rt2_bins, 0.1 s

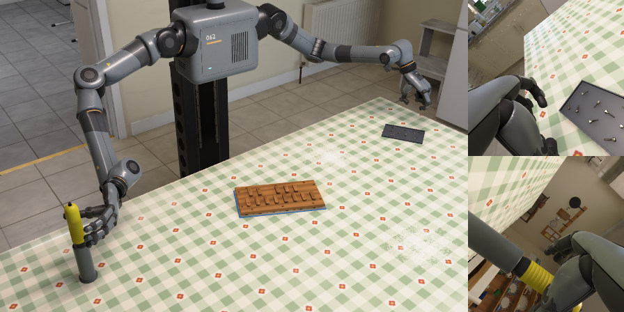R 585 -695 165, 17 -99 1, 99 17 0, 96, tips 17 -13 122, 29 105 124, 6 107 125, -18 107 121. L 490 604 86, 0 0 -100, -97 -25 0, 30, tips 17 -15 108, 27 -78 109, 6 -44 75, -13 -40 67. Base. Camera 1553 -823 950, -72 43 -55, 52 86 -2

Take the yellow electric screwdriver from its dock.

0 129 118 128 128 128 128 0 128 128 128 128 128 128 128 128 128 128 128 128 128 128 128 128 128 128 176 128 128 128 128 128 128 128 128 128 128 128 128 128 128 128
